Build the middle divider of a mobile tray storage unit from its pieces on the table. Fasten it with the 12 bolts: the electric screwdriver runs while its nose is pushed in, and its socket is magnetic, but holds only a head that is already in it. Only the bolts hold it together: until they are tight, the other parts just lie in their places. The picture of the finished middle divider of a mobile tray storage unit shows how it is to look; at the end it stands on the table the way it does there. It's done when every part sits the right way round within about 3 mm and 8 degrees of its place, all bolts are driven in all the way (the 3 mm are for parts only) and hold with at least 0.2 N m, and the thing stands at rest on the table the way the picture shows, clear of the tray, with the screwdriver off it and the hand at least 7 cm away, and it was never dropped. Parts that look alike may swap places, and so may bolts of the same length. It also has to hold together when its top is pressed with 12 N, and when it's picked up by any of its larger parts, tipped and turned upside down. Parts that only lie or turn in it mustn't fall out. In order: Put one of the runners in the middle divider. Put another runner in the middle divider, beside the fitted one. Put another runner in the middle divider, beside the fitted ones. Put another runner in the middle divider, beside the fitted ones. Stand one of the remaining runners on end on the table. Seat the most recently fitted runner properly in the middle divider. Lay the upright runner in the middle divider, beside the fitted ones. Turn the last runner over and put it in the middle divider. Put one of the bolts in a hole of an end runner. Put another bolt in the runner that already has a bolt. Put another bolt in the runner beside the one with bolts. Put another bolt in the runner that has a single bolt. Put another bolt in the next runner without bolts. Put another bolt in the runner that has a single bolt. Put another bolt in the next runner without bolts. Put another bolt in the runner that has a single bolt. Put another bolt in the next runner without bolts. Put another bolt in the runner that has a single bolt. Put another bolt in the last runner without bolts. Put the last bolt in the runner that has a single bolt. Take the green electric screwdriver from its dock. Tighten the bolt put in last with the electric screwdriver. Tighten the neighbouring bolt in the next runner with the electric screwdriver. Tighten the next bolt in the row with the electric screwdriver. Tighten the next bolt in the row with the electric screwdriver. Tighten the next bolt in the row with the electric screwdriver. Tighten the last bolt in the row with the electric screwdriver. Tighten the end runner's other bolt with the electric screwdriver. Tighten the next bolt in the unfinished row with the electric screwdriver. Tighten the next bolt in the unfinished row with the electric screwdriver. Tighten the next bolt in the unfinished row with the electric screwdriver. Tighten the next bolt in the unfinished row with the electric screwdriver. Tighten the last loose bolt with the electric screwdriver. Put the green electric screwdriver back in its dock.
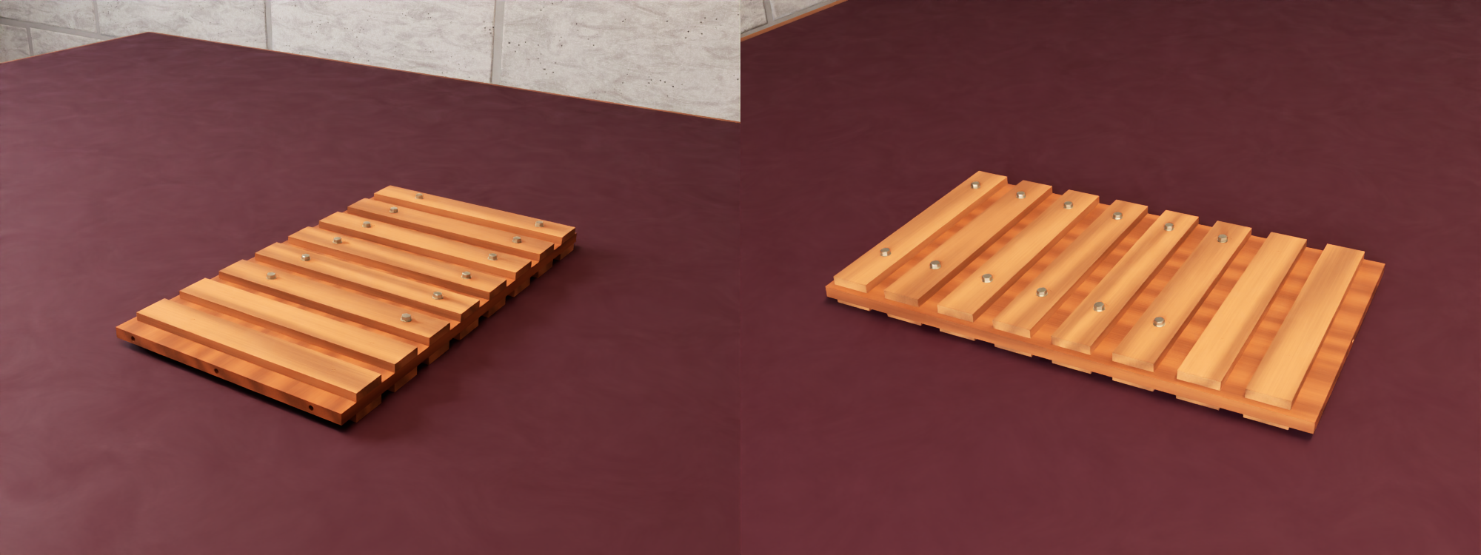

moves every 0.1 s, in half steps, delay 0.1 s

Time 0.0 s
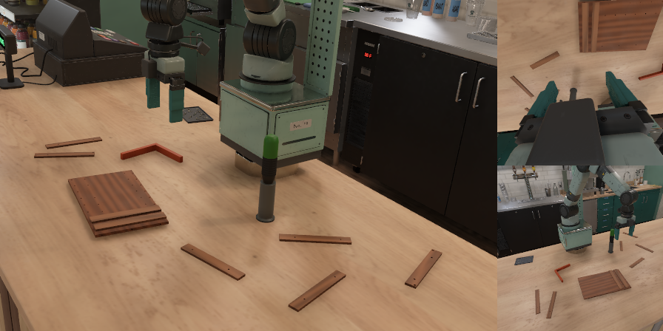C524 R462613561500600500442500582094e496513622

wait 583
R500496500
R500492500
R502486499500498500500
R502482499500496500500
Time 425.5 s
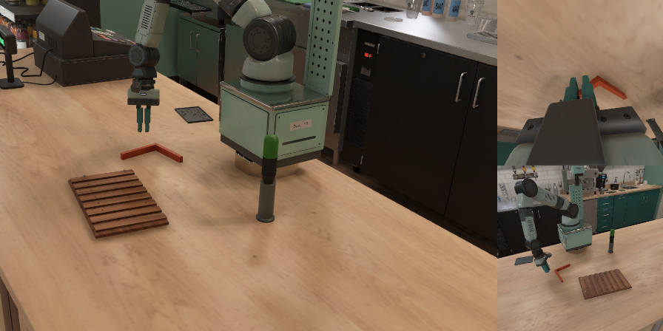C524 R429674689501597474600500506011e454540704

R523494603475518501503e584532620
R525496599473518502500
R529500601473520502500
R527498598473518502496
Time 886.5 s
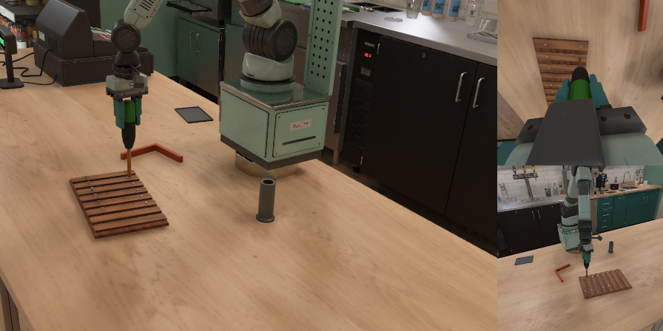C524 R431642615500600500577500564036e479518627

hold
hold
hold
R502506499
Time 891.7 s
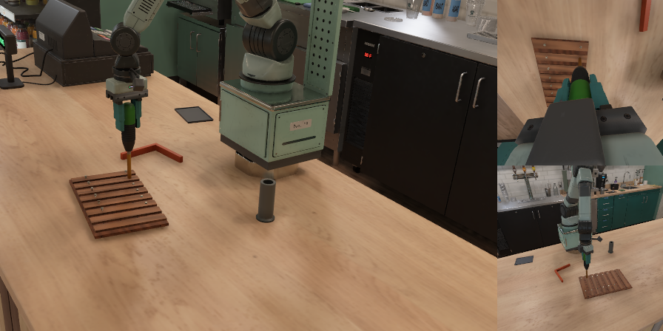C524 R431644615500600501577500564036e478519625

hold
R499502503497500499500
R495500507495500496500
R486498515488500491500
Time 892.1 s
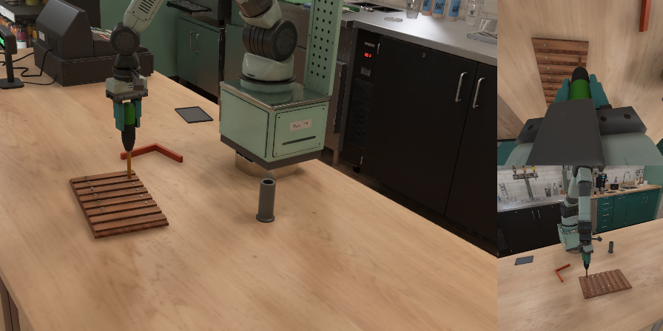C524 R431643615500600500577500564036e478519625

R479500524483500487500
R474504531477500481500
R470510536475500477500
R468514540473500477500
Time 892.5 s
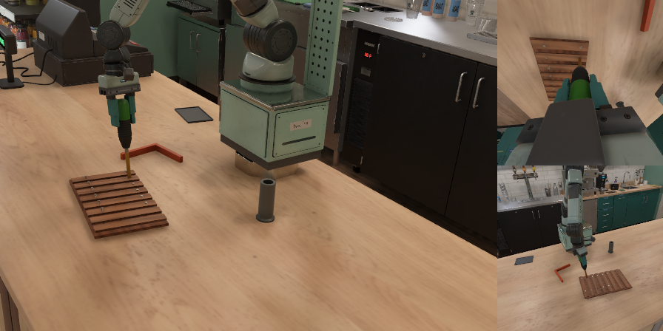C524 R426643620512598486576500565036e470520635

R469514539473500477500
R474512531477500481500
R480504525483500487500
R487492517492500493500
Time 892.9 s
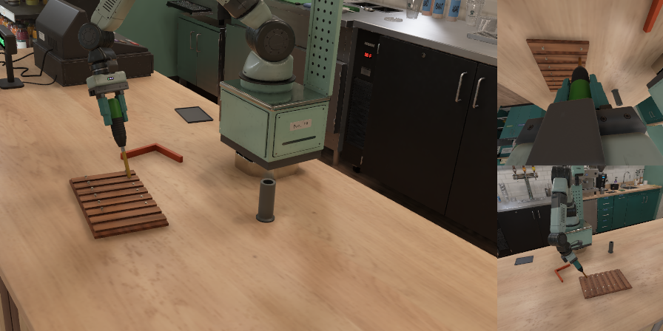C524 R420646627527590467577500564036e456528648

R495484507500500500500
R500478500510500510500
R507478496519500517500
R510478494526500522500
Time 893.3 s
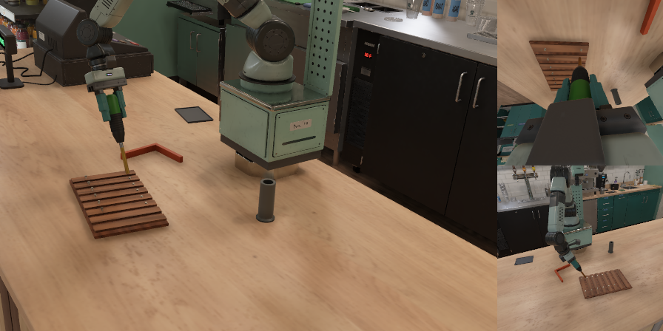C524 R420643628525592470577501564036e456527649

R515482494530500524500
R516484491531500526500
R516486491528500525500
R512490493523500519500
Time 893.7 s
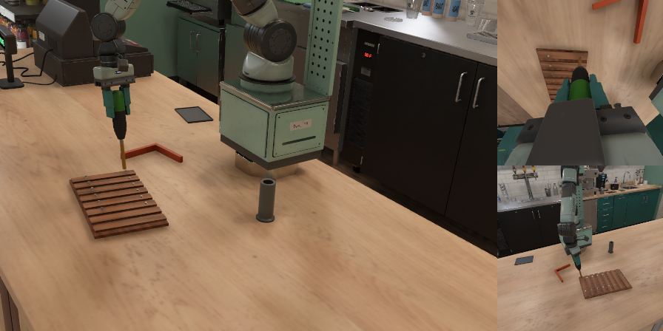C524 R423640627508599490577500564036e468519640

R510494497517500513500
hold
hold
hold
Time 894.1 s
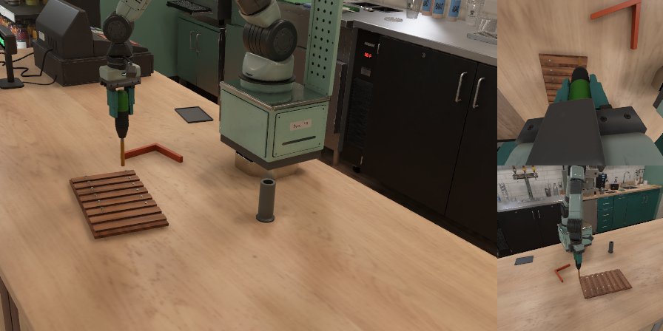C524 R424639626500600500577500564036e476517633

hold
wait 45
R502498496
R507500492
R512502488
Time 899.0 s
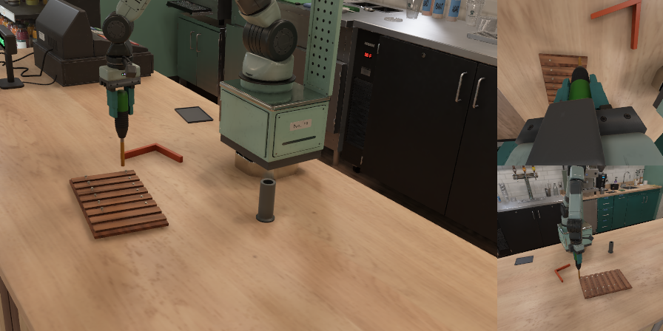C524 R424639626500600500577500564036e476517633

R514504487
R510504490
R505506493
R501506497
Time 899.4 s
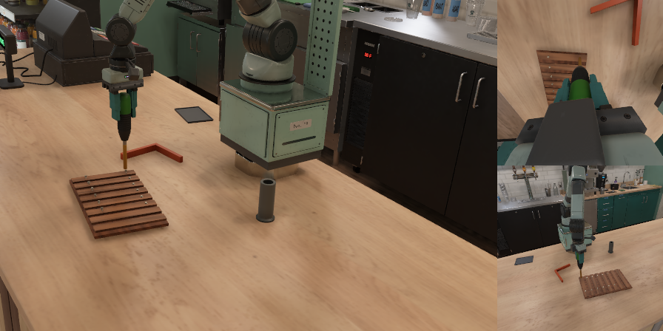C524 R426640624500600500577500564036e476517631

R500504500
R500504500
hold
hold
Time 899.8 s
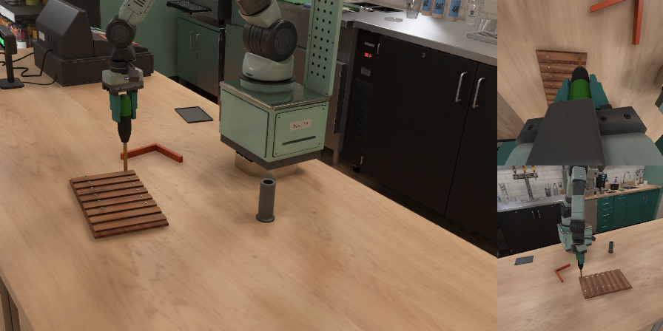C524 R427641623500600500577500564036e476518631

hold
hold
hold
hold
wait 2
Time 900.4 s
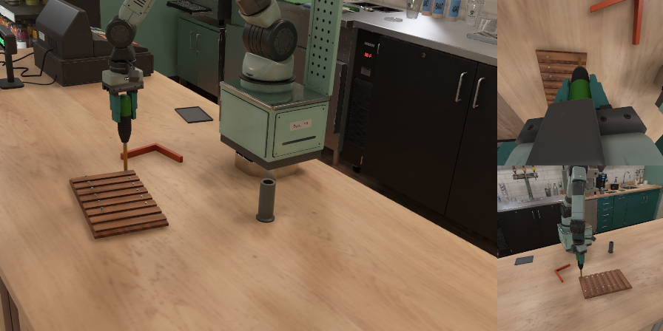C524 R427641623500600500577500564036e476518631

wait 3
R500504500
hold
R500506500
hold
R500506500
hold
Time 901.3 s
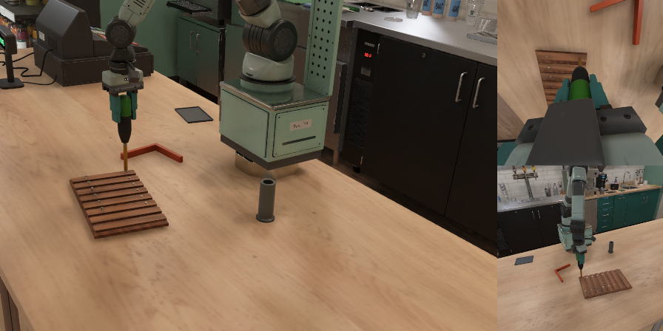C524 R427641623500600500577500564036e476518631

hold
R500506500
hold
hold
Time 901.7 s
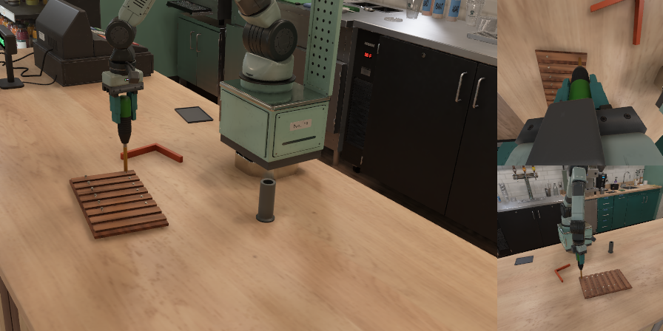C524 R427642623500600500577500564036e475518631

R500504500
R500506500
hold
hold
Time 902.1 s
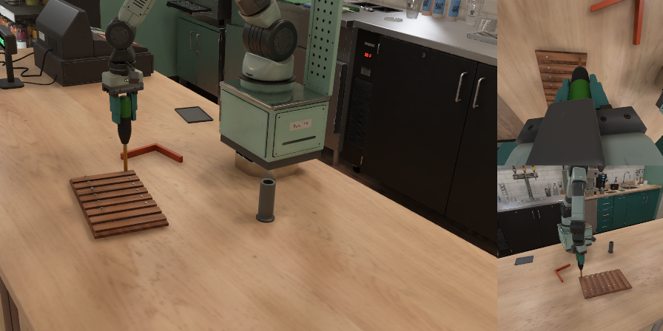C524 R427642623500600500577500564036e475518631

hold
R500506500
hold
hold
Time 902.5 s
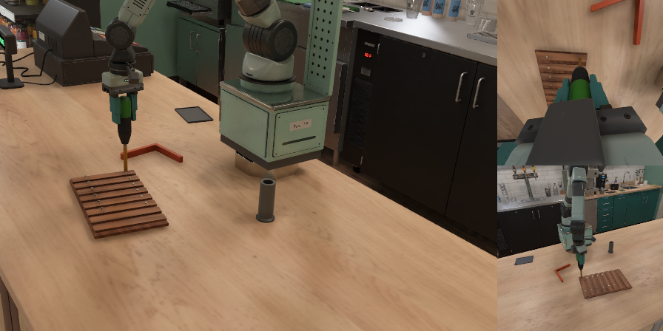C524 R427642623500600500577500564036e475518631

hold
R500506500
hold
R500506500
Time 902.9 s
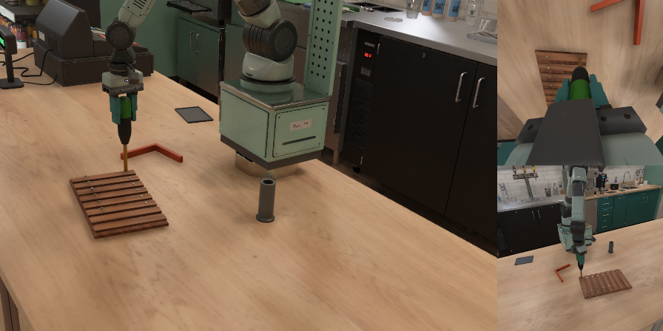C524 R427642623500600500577500564036e475518630

hold
R500506500
hold
R500506500
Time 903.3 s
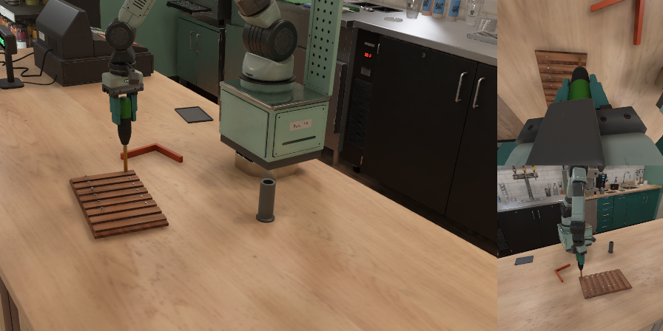C524 R427643623500600500577500564036e475519630

hold
R500506500
hold
hold
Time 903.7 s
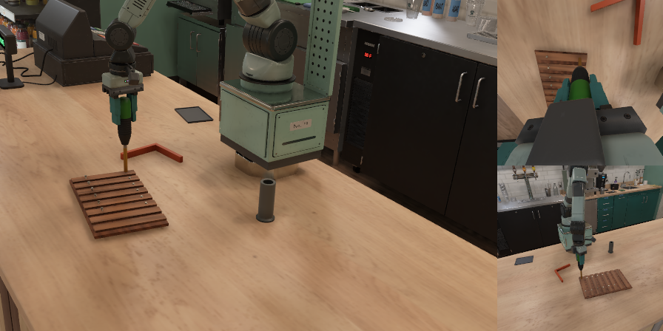C524 R427643623500600500577500564036e475519630

R500506500
hold
hold
R500506500
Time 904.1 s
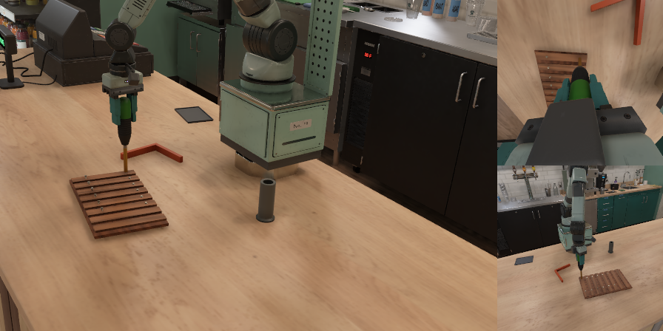C524 R427643623500600500577500564036e475519630

hold
hold
hold
R500506500
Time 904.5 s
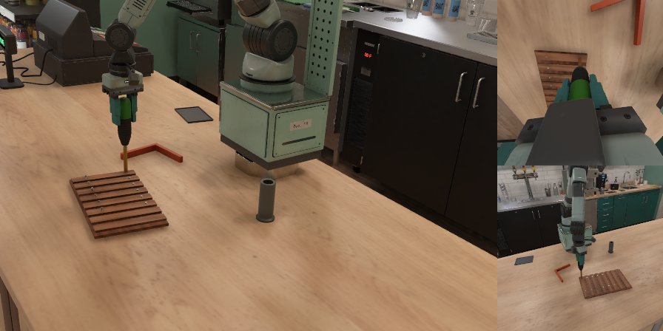C524 R427643623500600500577500564036e475519630

hold
hold
hold
R500506500
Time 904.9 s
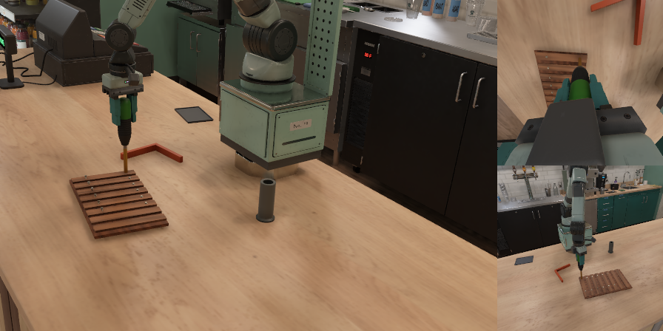C524 R427643623500600500577500564036e475519630

hold
hold
hold
R500506500
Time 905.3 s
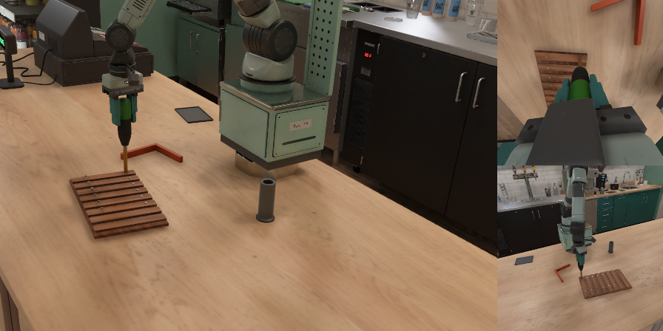C524 R427643623500600500577500564036e474519630

hold
hold
hold
hold
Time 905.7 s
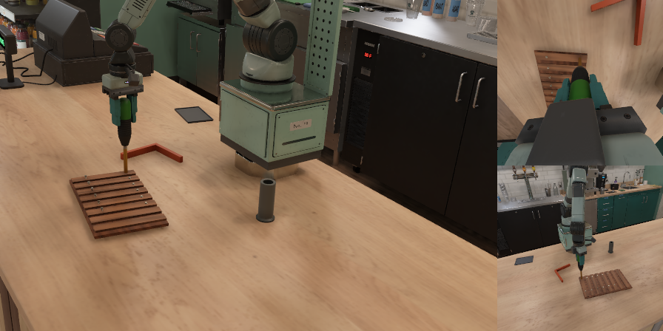C524 R427643623500600500576500564036e474519630

hold
R500506500
hold
hold
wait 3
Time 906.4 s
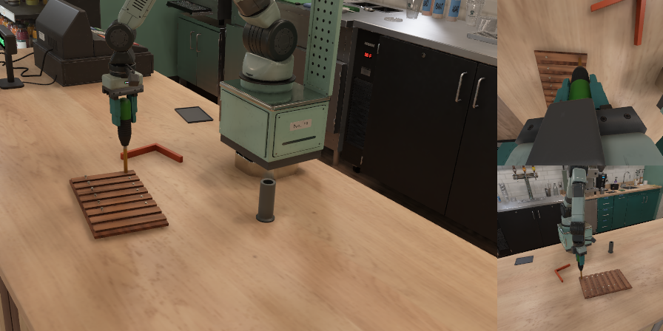C524 R427644623500600500577500564036e474519630

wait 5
R499504503497500499500
R499502505496500498500
R492498514491500492500
R484498523483500487500
R475504533477500481500
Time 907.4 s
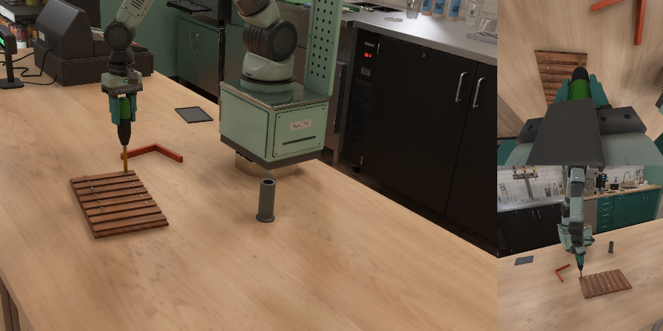C524 R426643624503600497576500565036e473519633

R472508535475500477500
R470512536474500476500
R472514535474500476500
R474512531477500481500
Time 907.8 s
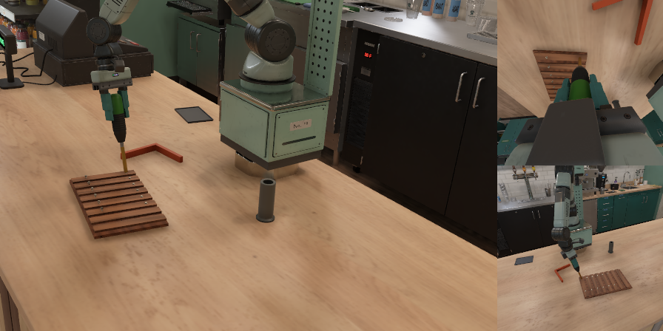C524 R420644631518596478576500564036e460524647

R478506526481500483500
R484494516
R488484503
R482478481507500508500
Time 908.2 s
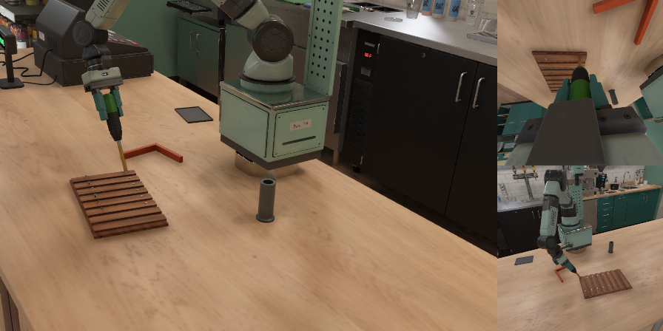C524 R416645637529589466576500564036e452531655

R469476463518500515500
R461476444524500521500
R457480437527500523500
R456486436530500524500
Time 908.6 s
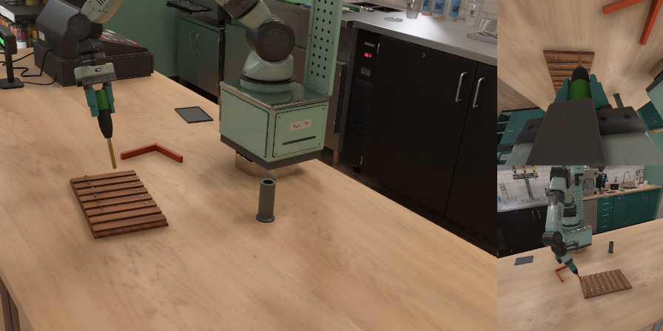C524 R410641630521595475576500565036e456528647

R457490435528500525500
R463492445525500523500
R471494459519500517500
R483496475510500510500
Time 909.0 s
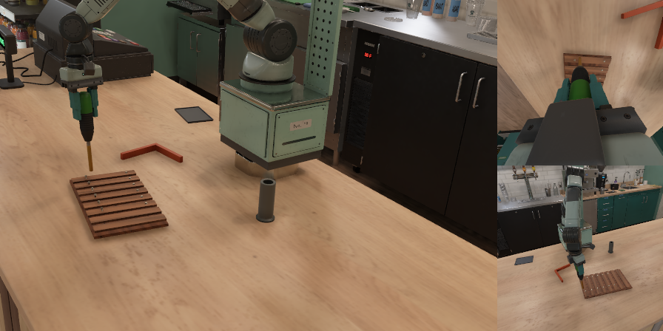C524 R402639617505600495576500564036e461529631

hold
hold
R500498500500500500500
hold
